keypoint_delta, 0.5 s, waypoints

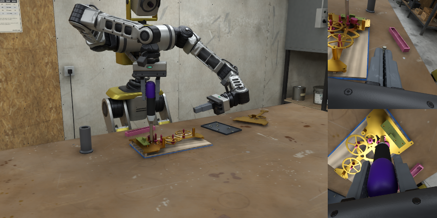R -47 256 1145, 0 100 1, -100 0 3, 35. L 133 354 1332, -93 21 -31, -31 0 95, 2. Base. Camera 450, 0 25 97, 100 1 0

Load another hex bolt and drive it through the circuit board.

R498498501490500500509500499 L500500500499500505501500496 B500500500
